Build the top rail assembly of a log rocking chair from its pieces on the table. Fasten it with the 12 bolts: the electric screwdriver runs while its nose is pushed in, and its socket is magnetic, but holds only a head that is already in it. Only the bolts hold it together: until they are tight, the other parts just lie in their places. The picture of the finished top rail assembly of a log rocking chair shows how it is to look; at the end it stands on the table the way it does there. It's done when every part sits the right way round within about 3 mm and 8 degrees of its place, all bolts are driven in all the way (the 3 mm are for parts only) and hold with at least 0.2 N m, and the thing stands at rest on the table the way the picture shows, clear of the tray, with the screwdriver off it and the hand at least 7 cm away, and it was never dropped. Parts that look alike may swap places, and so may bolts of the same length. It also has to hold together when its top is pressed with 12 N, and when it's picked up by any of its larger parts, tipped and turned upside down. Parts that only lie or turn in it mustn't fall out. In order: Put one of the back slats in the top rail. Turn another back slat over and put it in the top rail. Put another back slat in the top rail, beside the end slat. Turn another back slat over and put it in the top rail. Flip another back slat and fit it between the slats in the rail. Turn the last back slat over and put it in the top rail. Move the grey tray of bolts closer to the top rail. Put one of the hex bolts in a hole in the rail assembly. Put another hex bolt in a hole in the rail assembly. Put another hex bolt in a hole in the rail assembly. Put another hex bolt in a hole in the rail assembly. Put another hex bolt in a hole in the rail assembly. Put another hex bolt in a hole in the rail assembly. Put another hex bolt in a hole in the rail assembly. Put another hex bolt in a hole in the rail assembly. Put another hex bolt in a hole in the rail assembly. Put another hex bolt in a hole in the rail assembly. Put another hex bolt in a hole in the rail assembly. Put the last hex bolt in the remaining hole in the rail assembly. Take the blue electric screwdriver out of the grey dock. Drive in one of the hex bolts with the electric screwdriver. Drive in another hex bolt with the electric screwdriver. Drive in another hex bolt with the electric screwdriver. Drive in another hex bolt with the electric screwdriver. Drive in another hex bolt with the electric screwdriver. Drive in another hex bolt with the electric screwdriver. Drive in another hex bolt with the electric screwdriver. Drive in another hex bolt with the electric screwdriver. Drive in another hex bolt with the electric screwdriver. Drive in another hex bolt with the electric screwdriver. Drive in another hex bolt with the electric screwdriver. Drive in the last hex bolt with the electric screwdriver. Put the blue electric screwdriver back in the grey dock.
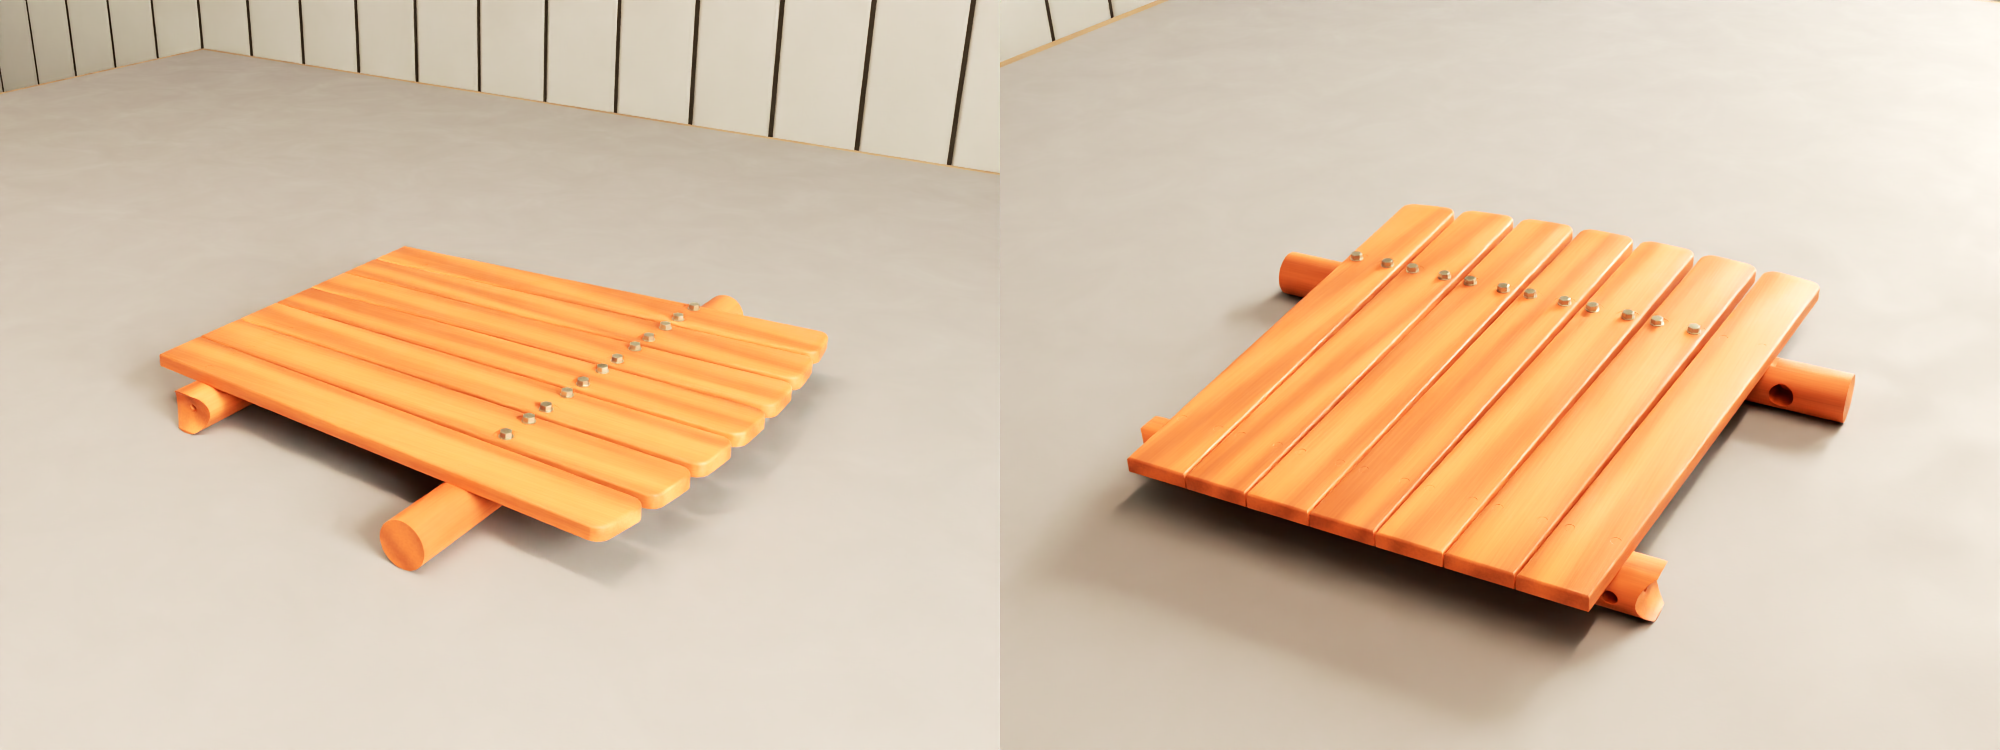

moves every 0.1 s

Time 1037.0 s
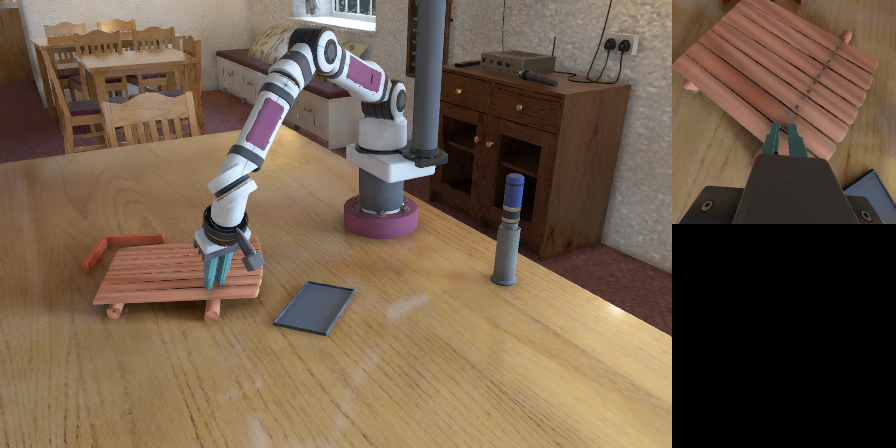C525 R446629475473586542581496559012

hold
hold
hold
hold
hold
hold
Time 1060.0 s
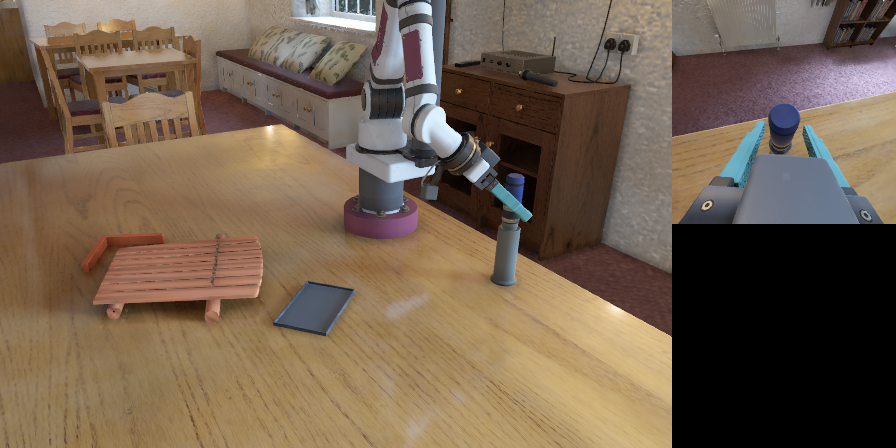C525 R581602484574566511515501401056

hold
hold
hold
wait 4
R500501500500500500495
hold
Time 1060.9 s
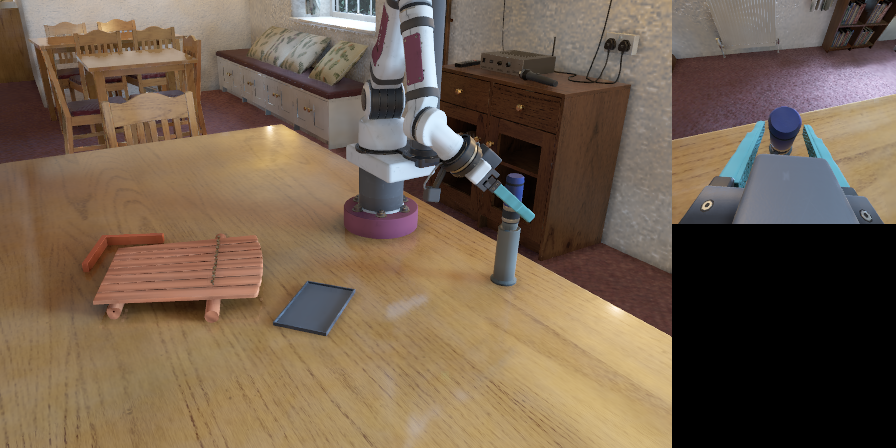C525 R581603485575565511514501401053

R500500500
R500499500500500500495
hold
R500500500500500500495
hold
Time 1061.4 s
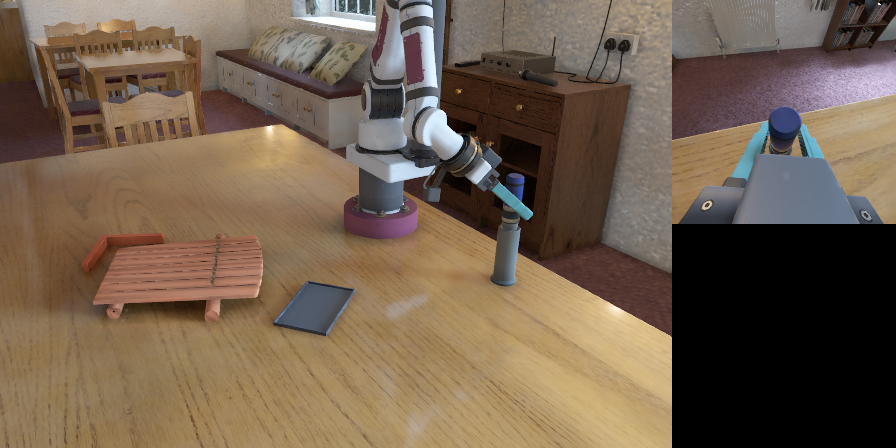C525 R581602485575565511514501401041

R500500500500500500495
hold
R500500500500500500495
hold
R500500499500500500495
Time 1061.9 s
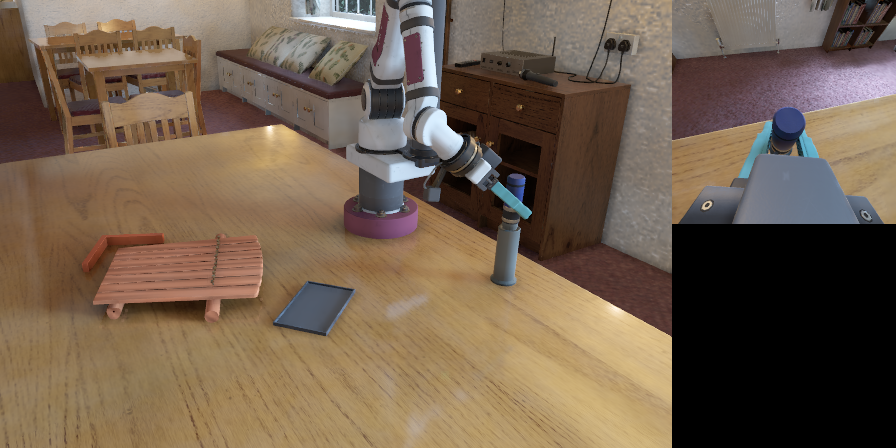C525 R581602485575565511514501401032

hold
hold
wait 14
R500497500
R500492500
R500488500
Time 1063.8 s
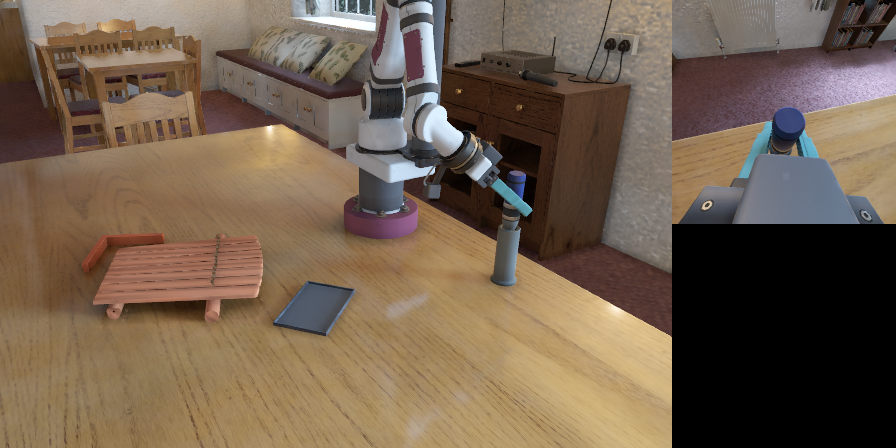C525 R581600485575565511514501401032

R499486500
R498484500
R498482500
R498481500500500500504
R499481500
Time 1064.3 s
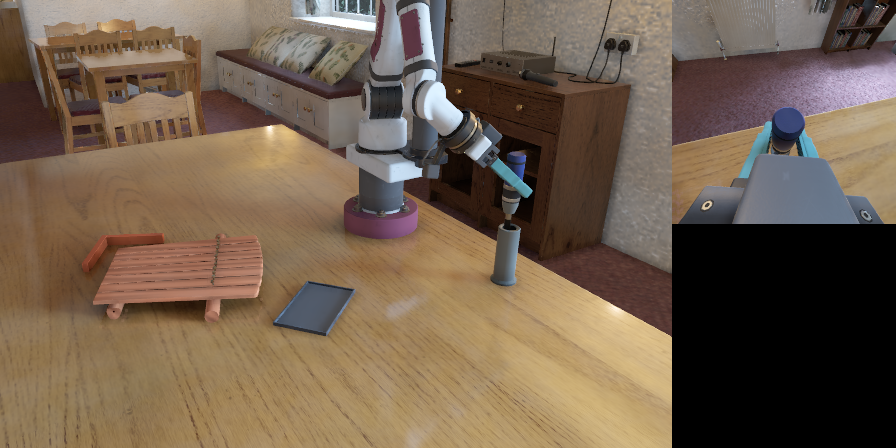C525 R580591485575565511514500401031

R499481499
R499481499500500499500
R499487499
R499494500
hold
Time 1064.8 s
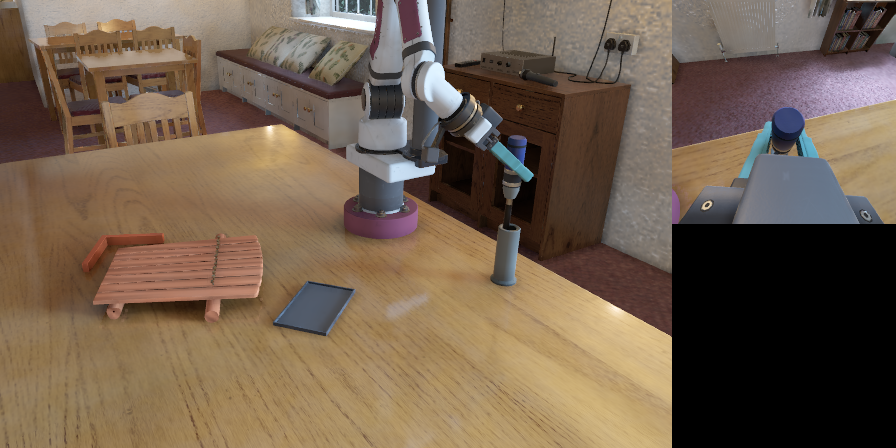C525 R580585485575565511514500401031

hold
hold
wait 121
R499499500
R497500499
R495500499
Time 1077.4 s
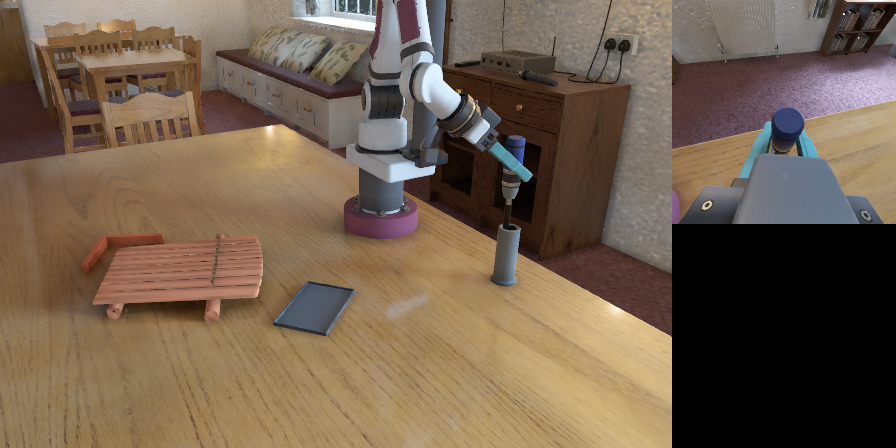C525 R579585484576564511514501401031

R494500499
R494500499499500502500
R493500499499500503500
R493500499499500503500
R493500499499500503500
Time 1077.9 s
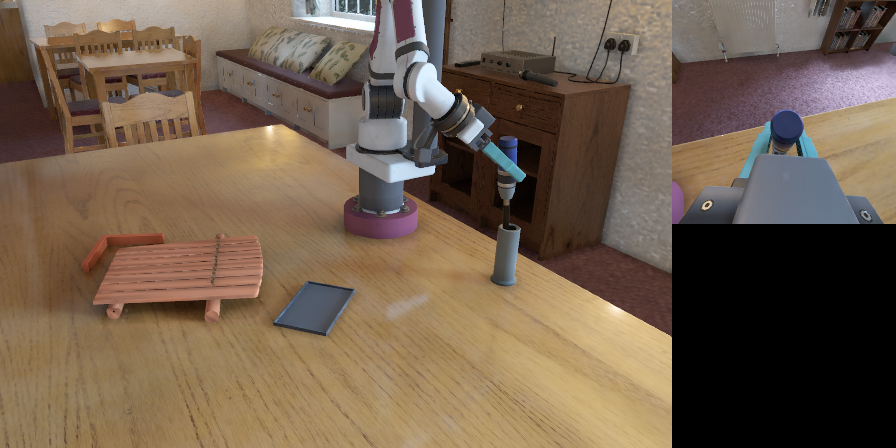C525 R576585484575565511514501401031

R493500498499500503500
R492501498499500503500
R493501499499500504500
R493500499498500504500
R494500499498500503504
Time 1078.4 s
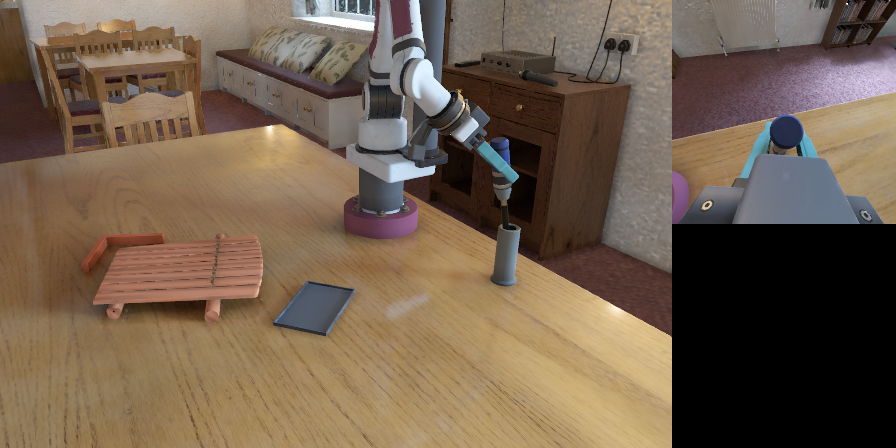C525 R573585484573568510514500401030

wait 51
R498500499
hold
hold
hold
hold
hold
hold
hold
hold
hold
hold
hold
hold
hold
hold
hold
hold
hold
hold
hold
hold
hold
hold
hold
hold
hold
hold
hold
hold
hold
hold
hold
hold
R496501499499500504500
R494501498499500505500
R492501498499500506500
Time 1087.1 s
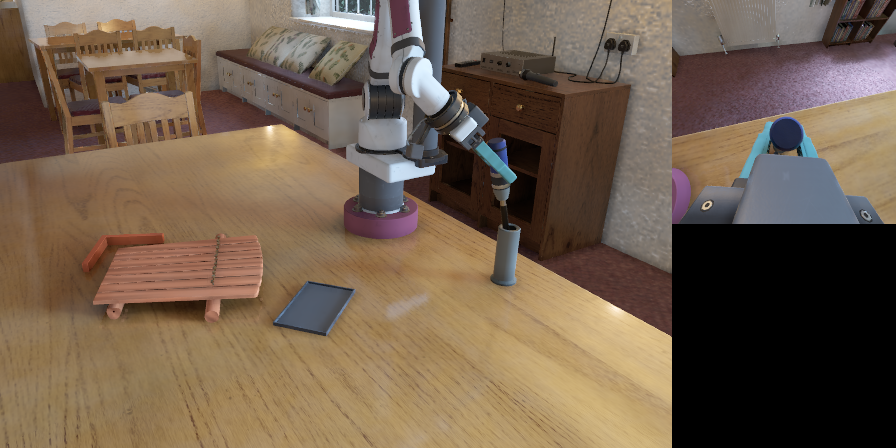C525 R572585484571569511514501401030

R491502498498500507500
R491502499498500507500
R491502499498500507500
R491502499498500508500
R492502498498500508500
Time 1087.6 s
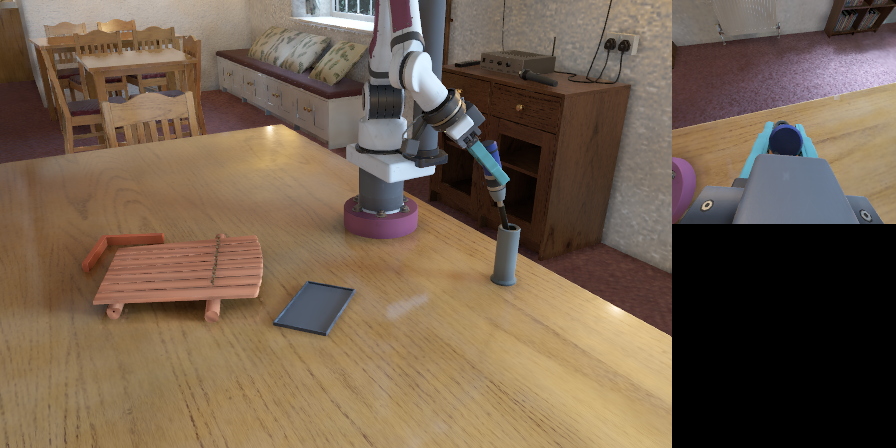C525 R569586483567574510514500401030

R491503498498500508500
R492502498498500508500
R491503498498500508500
R491502498498500507500
R492503498499500506500
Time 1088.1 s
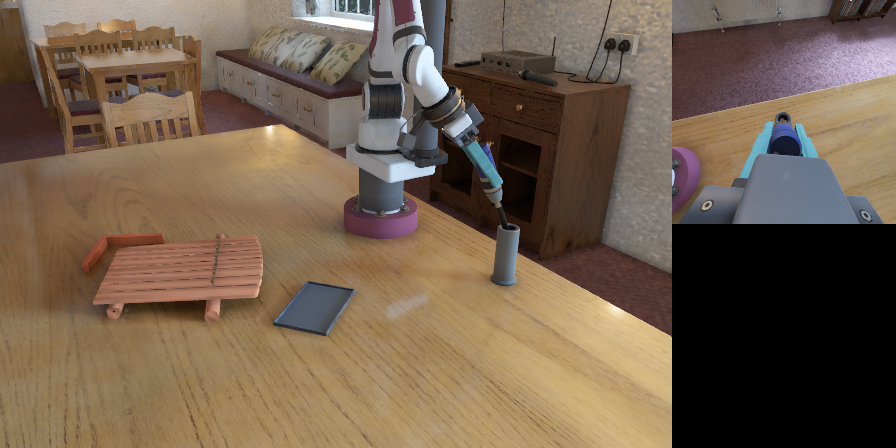C525 R567587483561579509514500401030

hold
R496501500
hold
hold
R497501499
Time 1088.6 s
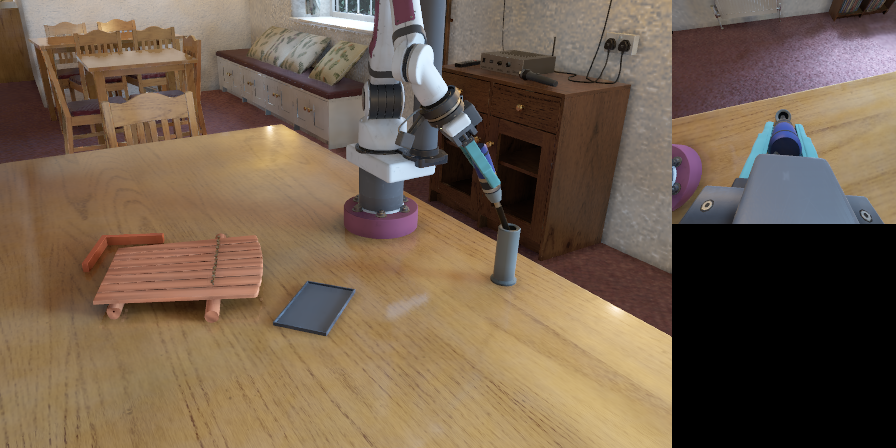C525 R566587483560580509514500401030

hold
hold
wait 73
R498498499499500502490
R498493499499500500500
R496487499499500499500
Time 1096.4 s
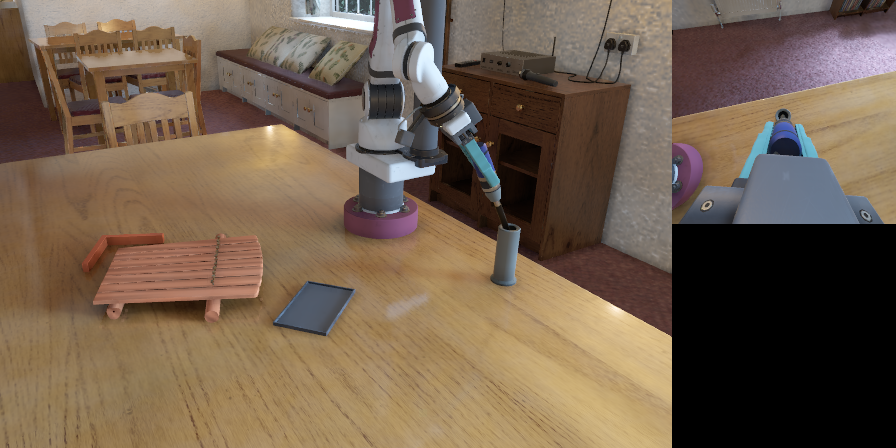C525 R565586483559580508514500401030

R493481499500500499500
R490478499
R489476499
R481479497501506500500
R467485494504515500500
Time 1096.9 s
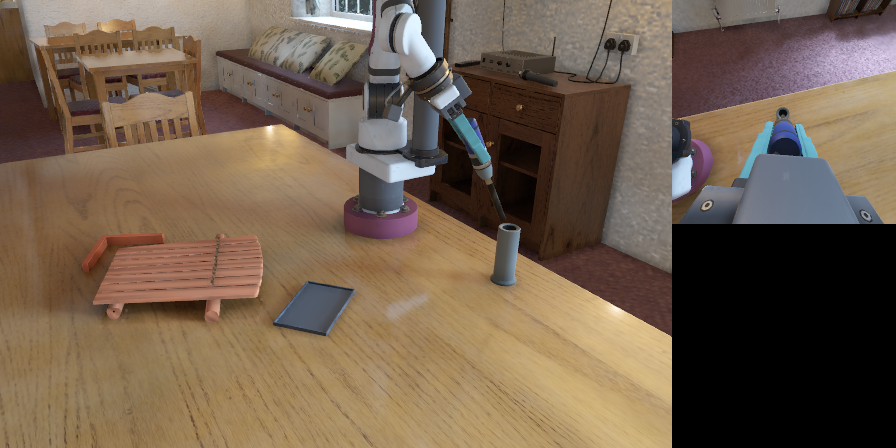C525 R559575482560580506510500401030

R456493493506522500500
R449501492507527501500
R447506491508531502500
R449507491508534503500
R450507492509535503500
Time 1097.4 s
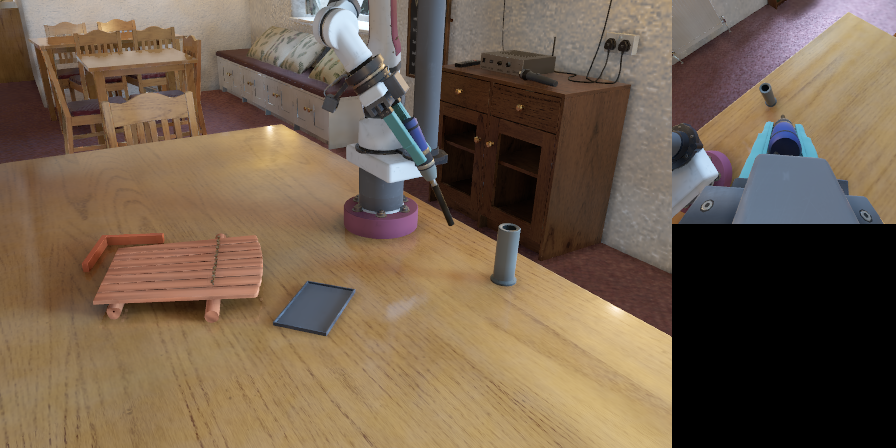C525 R531575478557581486460512409030

R449507493509535502500
R450508496508535502500
R451507500508536502500
R452506503509536502500
R453507506509536502500
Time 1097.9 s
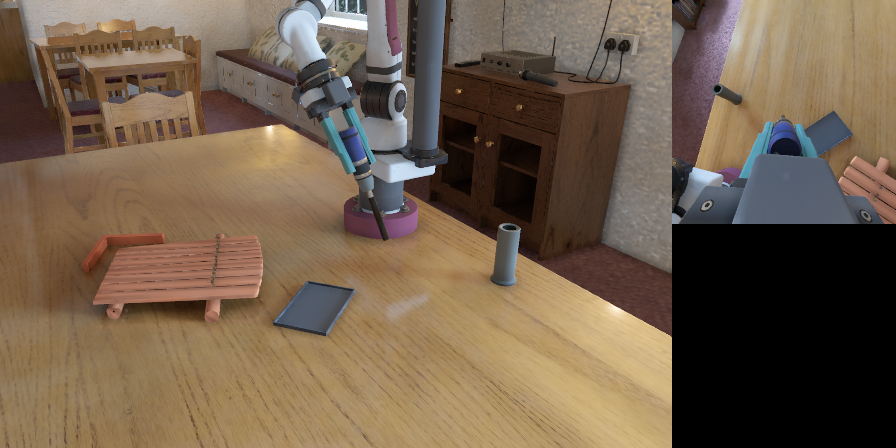C525 R504579478539586466413521455030

R454507508509536502500
R455506511509536502500
R456505514509536502500
R457506517508536502500
R457506521508536502500
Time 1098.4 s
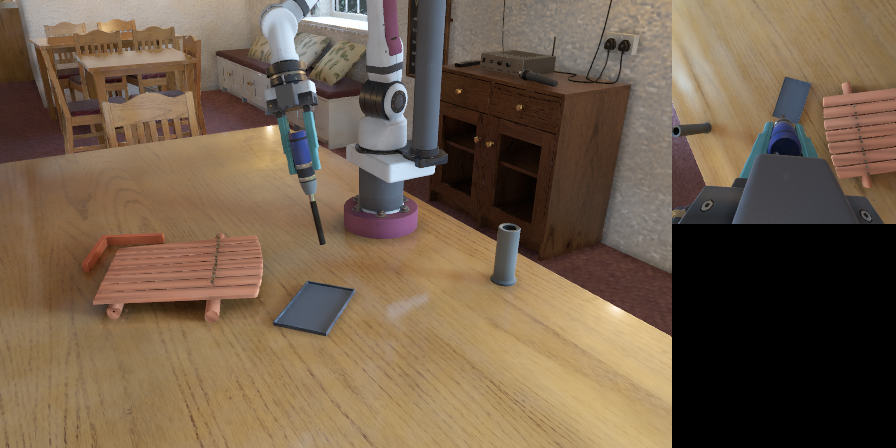C525 R480582487513592463404521520030

R458506524509536502500
R458505527509536502500
R457506529509535502500
R457506532509535502500
R457506534509535502500
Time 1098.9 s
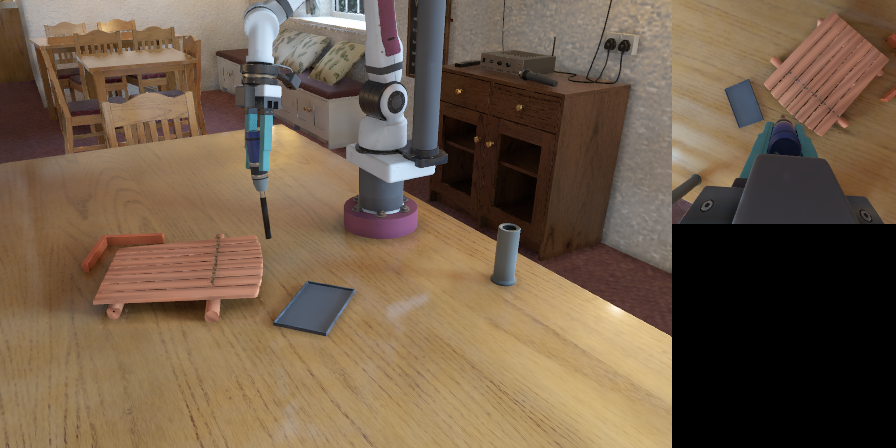C525 R458585503490597477437512577030

R457507534508534502500
R458508534507531502500
R511498492498492500500
R529494477
hold
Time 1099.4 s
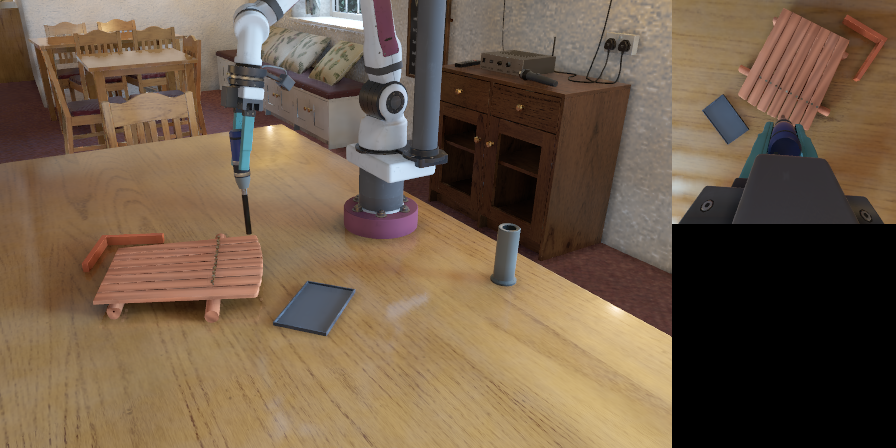C525 R453586508485597483452508587030

hold
hold
R500499500
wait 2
R499499501
R478507517504514500500
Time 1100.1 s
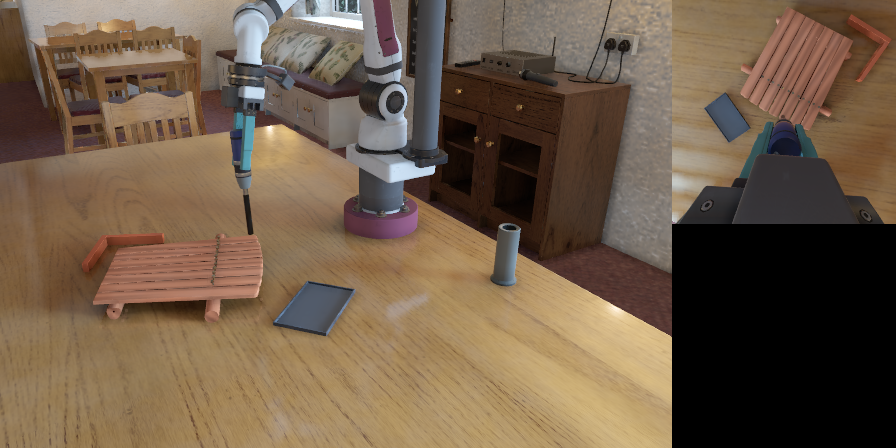C525 R452586508486598483452509587030

R451518538509534501500
R454521537509533502500
R477517519505518502500
R494509505
hold
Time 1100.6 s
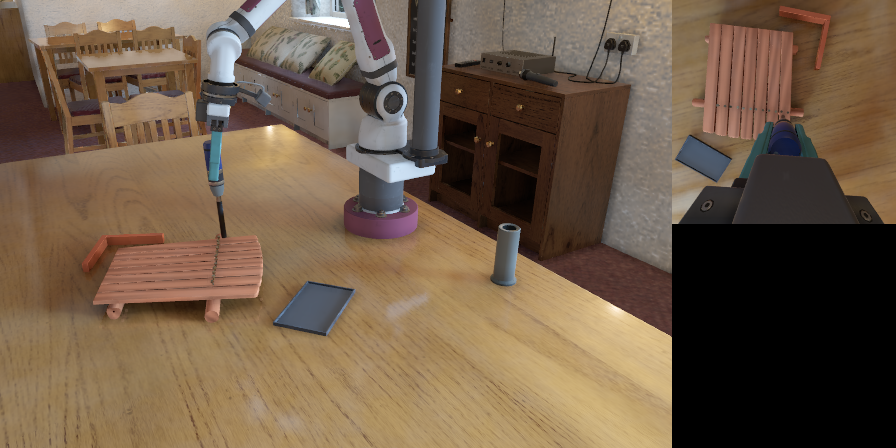C525 R438594521482598499488499599030

R500500500
hold
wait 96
R499499501
R498498502
R497497503
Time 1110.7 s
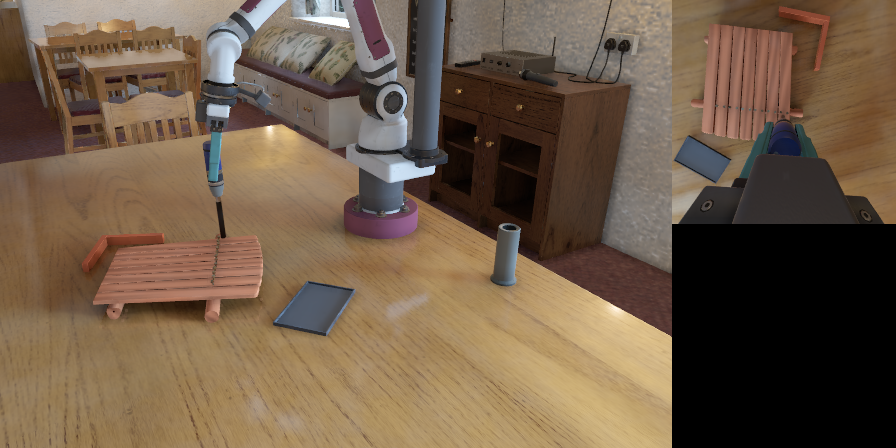C525 R437594521482598499488499599030

R496497504
R496497504
R496498504
R496500504
R497501503
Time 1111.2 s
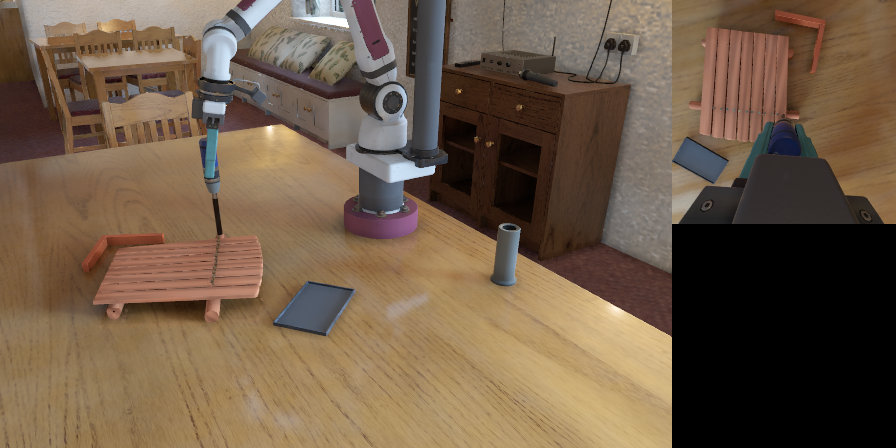C525 R435594524482598499488499599030

R498501502
R499501501
R499501500
R500501500
R500501501
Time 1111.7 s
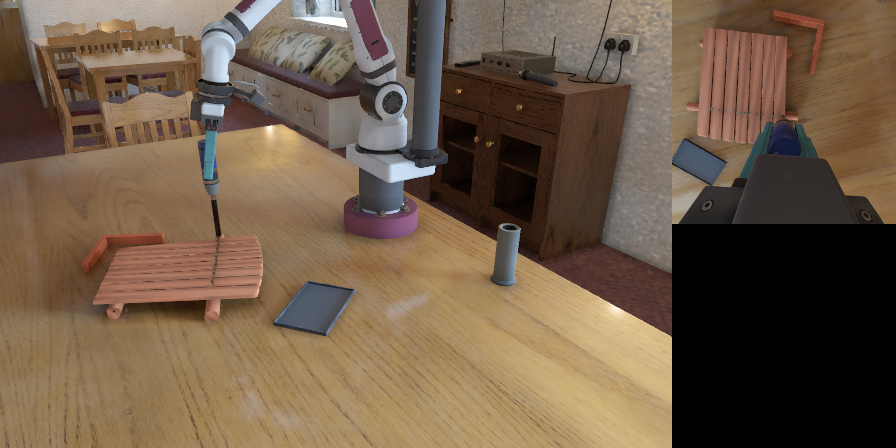C525 R435595524482598499488499599030

R500501501
R500503500
R500505500
R500506501
hold
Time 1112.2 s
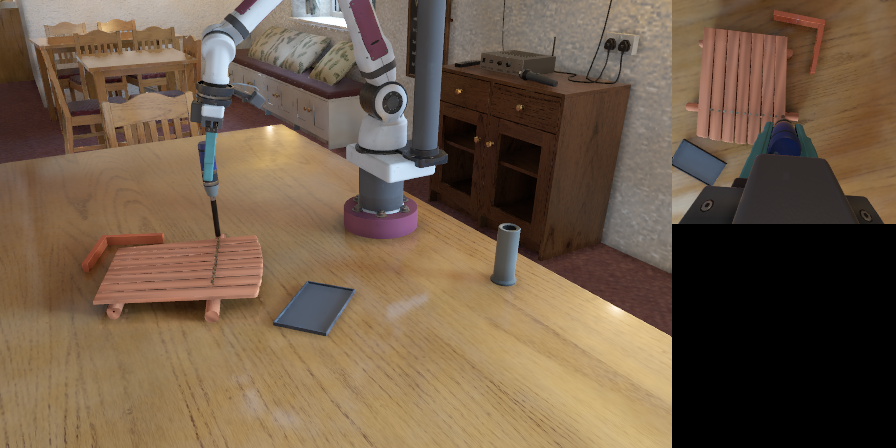C525 R434596524481598498488500599030

R501504501
hold
hold
R501503500
hold
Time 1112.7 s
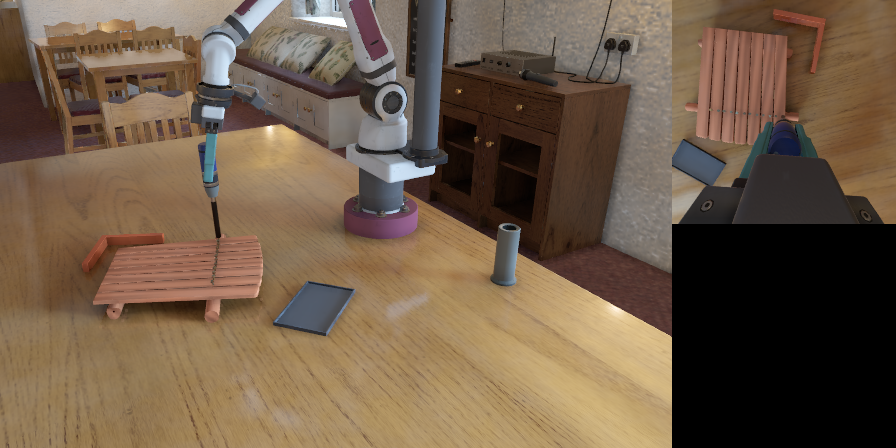C525 R435596524481598498488500599030

hold
hold
hold
R500504501
hold
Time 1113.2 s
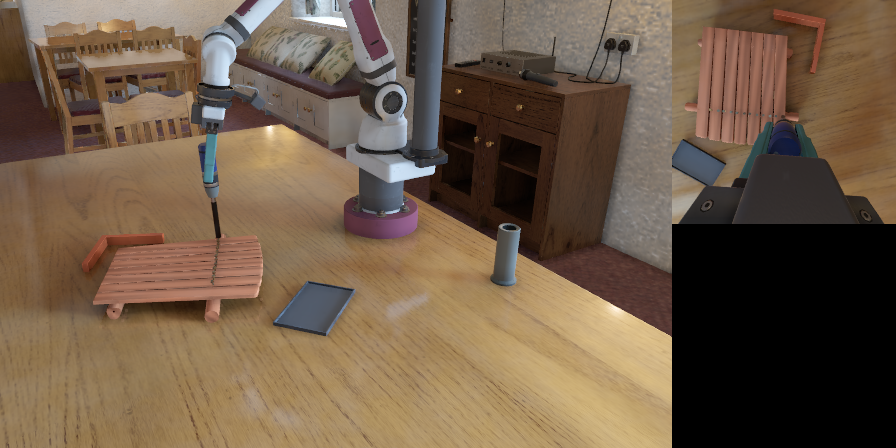C525 R435596524481598498488500599030

hold
hold
R501503500
hold
hold
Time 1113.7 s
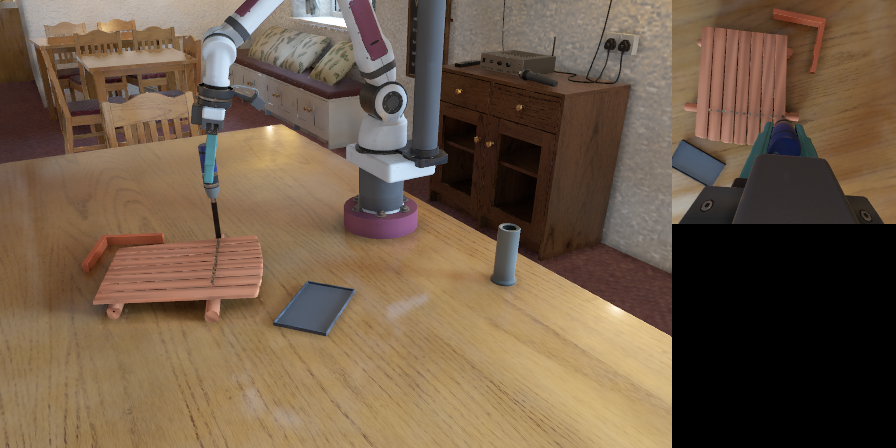C525 R435596524481598498488499599030

hold
R501503501
hold
hold
R500503501
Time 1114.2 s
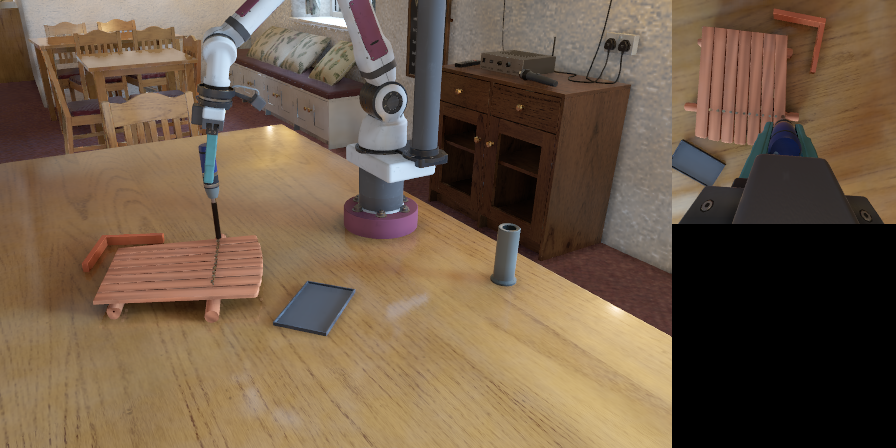C525 R435596524481598498488500599030

hold
hold
R501503500
hold
hold
